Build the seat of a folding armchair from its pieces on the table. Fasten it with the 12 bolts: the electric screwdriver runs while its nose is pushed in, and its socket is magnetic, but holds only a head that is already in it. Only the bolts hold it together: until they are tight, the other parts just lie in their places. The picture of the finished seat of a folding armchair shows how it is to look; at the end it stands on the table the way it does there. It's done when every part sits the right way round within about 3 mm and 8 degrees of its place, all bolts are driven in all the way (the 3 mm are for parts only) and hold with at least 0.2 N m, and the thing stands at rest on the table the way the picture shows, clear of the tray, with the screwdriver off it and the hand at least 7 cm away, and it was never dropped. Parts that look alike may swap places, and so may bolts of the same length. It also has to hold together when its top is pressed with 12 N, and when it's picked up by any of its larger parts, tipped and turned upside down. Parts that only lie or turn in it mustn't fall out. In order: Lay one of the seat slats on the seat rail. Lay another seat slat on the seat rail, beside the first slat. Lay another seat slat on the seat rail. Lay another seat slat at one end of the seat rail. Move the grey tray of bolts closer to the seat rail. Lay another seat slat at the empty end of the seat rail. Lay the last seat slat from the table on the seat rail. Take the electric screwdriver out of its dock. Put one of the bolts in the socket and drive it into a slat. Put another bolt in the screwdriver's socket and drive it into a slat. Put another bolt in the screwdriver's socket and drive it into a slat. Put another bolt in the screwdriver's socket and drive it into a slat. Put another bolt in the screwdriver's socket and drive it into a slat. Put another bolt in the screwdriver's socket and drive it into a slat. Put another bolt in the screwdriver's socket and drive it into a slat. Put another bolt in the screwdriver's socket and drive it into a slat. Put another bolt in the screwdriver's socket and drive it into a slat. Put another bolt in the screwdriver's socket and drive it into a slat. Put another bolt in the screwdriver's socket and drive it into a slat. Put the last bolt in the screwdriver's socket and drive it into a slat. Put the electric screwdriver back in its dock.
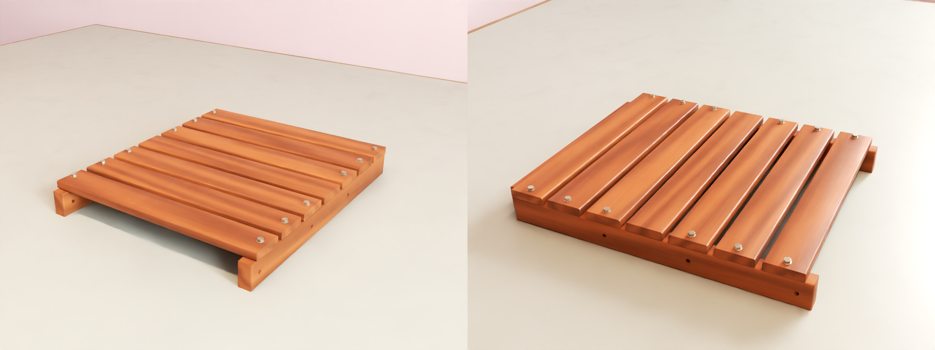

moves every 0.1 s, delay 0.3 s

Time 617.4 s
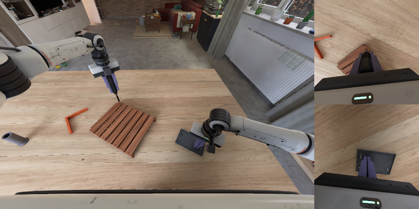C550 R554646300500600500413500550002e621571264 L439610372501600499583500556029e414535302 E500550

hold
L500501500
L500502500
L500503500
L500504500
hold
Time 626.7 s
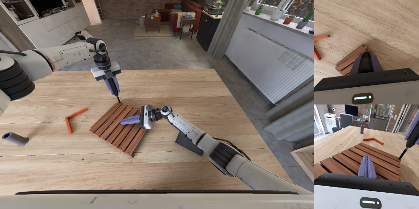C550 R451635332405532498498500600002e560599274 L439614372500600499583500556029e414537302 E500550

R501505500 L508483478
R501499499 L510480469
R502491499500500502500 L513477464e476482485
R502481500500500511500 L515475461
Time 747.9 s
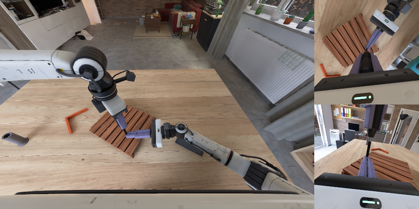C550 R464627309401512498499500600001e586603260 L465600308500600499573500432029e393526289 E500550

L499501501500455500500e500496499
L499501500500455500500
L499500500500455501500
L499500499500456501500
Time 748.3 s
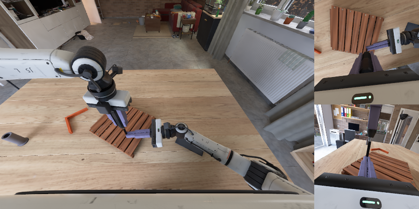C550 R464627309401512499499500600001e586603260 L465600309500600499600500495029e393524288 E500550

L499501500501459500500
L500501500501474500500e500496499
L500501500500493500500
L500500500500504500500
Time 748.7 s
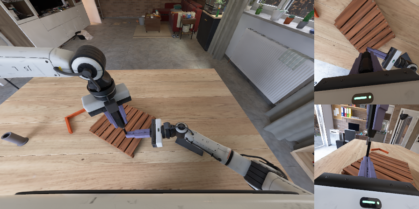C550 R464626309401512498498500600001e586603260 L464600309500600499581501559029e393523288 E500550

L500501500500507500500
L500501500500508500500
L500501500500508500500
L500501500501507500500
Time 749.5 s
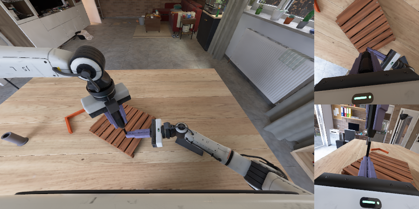C550 R464626309401512499499500600001e586603260 L464600309500600499581500559029e393522288 E500550

hold
hold
hold
hold
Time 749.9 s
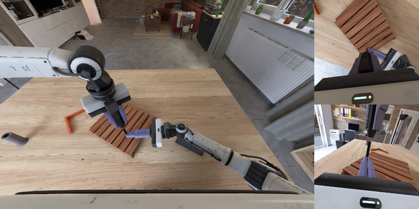C550 R464626309401512499499500600001e586603260 L464600309500600499583500556029e393522288 E500550

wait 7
R500499500500500500514
R500499500500500500508
hold
hold
hold
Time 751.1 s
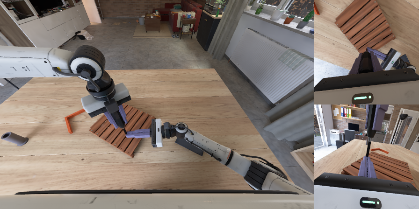C550 R464626309401512499499501600001e586603260 L464600309500600499583500556029e393522288 E500550

hold
L500500500
L500499500
hold
hold
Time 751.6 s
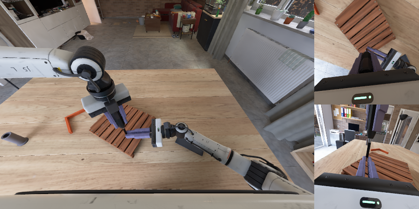C550 R464626309401512499499500600009e586603260 L464600309500600499583500556029e393522288 E500550

R501501499
R506500499
R513499500
R521493500
R527485499
R530475497 L498500495
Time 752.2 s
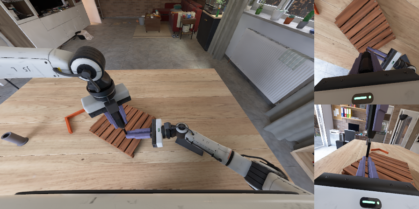C550 R465626309401512499499500600009e587603259 L464600309501600499583500556029e393522288 E500550

R531467495497499499500e535477501 L495500489
R533472488488496492500 L491500480
R535484481477493485500 L488502474
R534496478470493480500 L488507474
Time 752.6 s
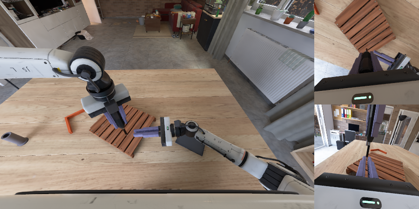C550 R476619308401512499499500600008e597599257 L464600308500600499583500556029e392522287 E500550

R531504478467495475500 L491513478
R532509482468500471500 L495515487
R535510487471505468500 L498513495
R537511491474510467500 L500507499
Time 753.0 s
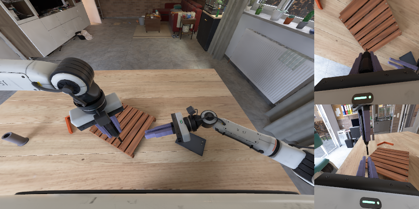C550 R491612301406529485495532595008e613582263 L459602298500600500583500556029e386524282 E500550

R537511495477515466500
R538510498481520466500
R539509502485524467500
R538506505488528468500
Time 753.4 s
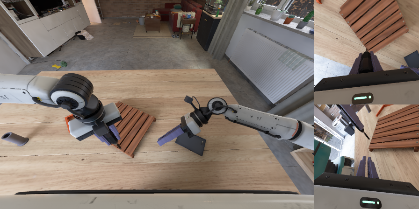C550 R506616294424559471525567570008e619566271 L457608295500600499583501556029e385527282 E500550

R538504506491531469500
R537501508495533472500
R537499510498535474500
R537500511501537476500
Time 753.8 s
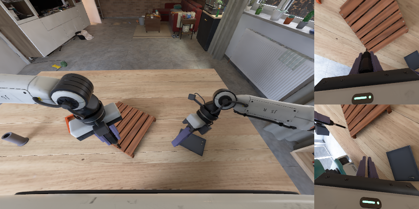C550 R524620294451584476576554534008e621555273 L458608295500600499583500556029e385527282 E500550

R537502511504537478500
R539512509504532482500
R539524506503524486500
R532533502502514491500
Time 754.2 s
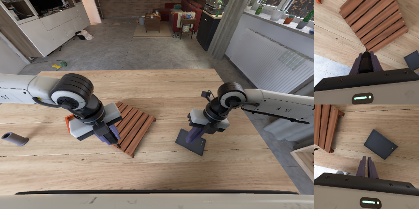C550 R541620298479597491597519484008e623548274 L458608295500600499583500556029e385527282 E500550

R524535500501506496500
R517528499
R512519499e504501493
R506510500
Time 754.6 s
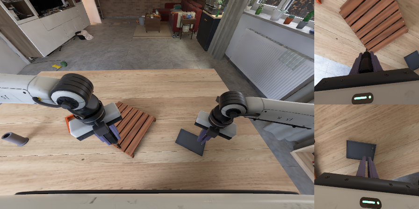C550 R557629300499600500586500450008e625550270 L458608295500600499583500556029e385527282 E500550

R501503500
hold
hold
hold
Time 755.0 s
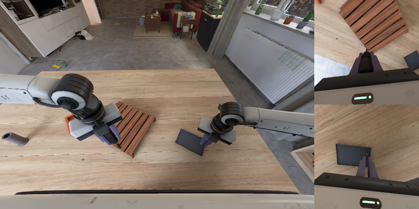C550 R563639299500600500586500448008e626552267 L458608295500600499583500556029e385527282 E500550

hold
hold
hold
hold
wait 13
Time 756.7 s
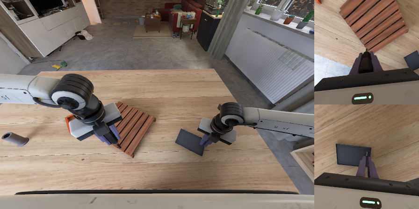C550 R563639299500600500586500448008e627552267 L458608295500600499583500556029e385527282 E500550

hold
hold
hold
hold
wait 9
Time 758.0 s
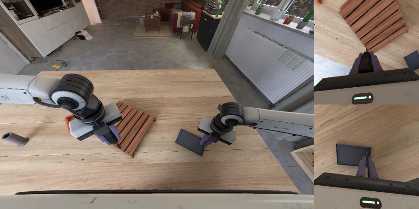C550 R563639299500600500586500448008e627552267 L458608295500600499583500556029e385527282 E500550

hold
hold
hold
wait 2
R501504502498500497500 L499500502
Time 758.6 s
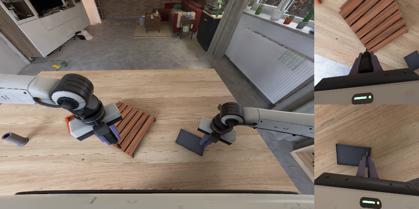C550 R563639299500600500586500448008e627552267 L458608295500600499583500556029e385527282 E500550

R502507503496500493500 L499502503
R501508504495500492500 L499503502
R501508503496500493500 L500502501
R501507502498500495500 L500501500
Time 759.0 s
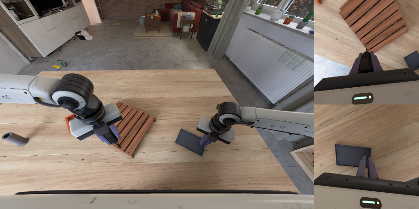C550 R563640300504600498586496448008e625552269 L457609295500600499583500556029e385527282 E500550

R501507501
R500505500500500500500 L500500500
R500503500 L500501500
R500502500 L500501500
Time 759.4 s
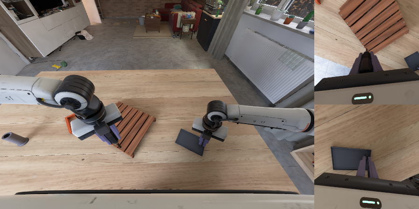C550 R563643301512599493585486449008e620555276 L457610296500600499583500556029e385528282 E500550

R500502500
R501502500 L500500500
R500501500 L500501500
R499500501
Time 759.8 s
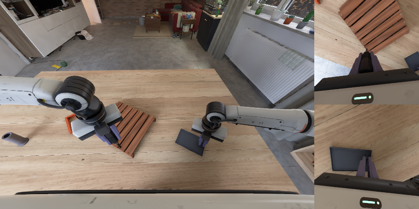C550 R563644301512599493585486449008e619556276 L457610296500600499583500556029e385528282 E500550

R498500501 L500502500
R498501501502500503500
R498501501504500506500 L500503500
R500501501504500508500 L500503499
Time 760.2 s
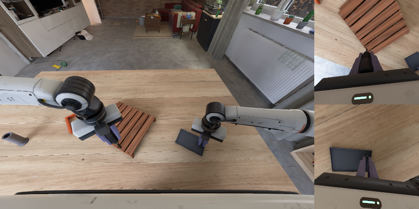C550 R563645301512599493585486449008e619556276 L457611296500600499583500556029e385528282 E500550

R500502500504500508500 L499503499
R500502500503500505500
R499501500 L500503500
L500500500
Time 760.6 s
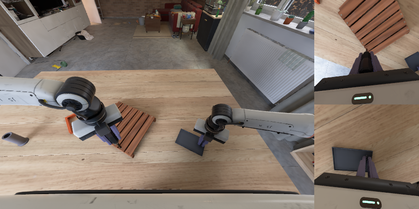C550 R563646302503600498586496448008e623555272 L457611296500600499583500556029e385528282 E500550

hold
R500501500500500500492
hold
hold
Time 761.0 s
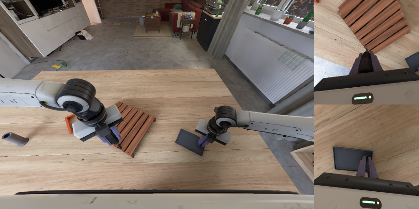C550 R563646302500600500586500448008e625555269 L457612296500600499583500556029e385529282 E500550

hold
L500499500500500501500
hold
hold
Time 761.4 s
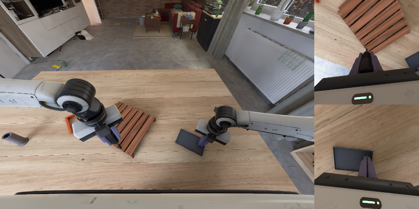C550 R563646302500600500586500448002e625555269 L457612296500600499583500556029e385529282 E500550

hold
hold
hold
hold
hold
